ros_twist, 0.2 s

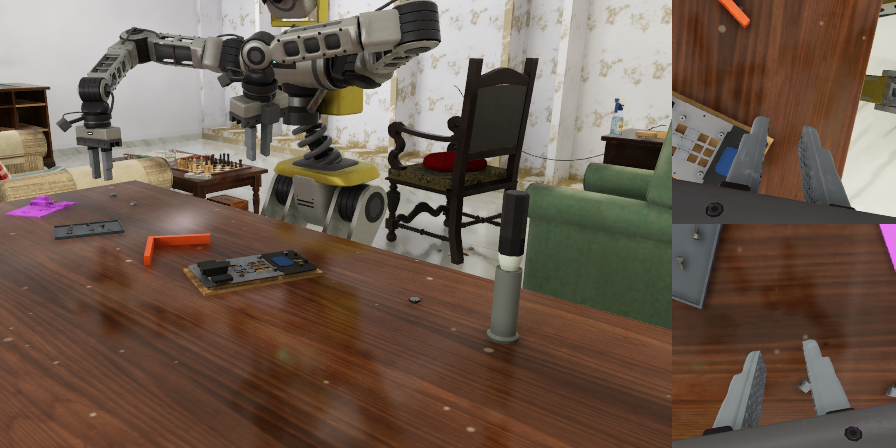R 407 -332 862, 0 1 -100, 19 -98 -1, 31. L 337 173 973, -16 -23 -96, -99 7 15, 26. Base. Camera 1199 1130 1194, -73 -63 -28, -66 75 2

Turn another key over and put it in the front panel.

right_twist: {linear: {x: -0.134, y: -0.165, z: -0.043}, angular: {x: 0.01, y: -0.02, z: 1.25}}
right_gripper: {position: 0.030}
left_twist: {linear: {x: 0.042, y: -0.123, z: -0.046}, angular: {x: -1.18, y: 0.45, z: -0.16}}
left_gripper: {position: 0.026}
cmd_vel: {linear: {x: 0.000, y: 0.000}, angular: {z: 0.00}}
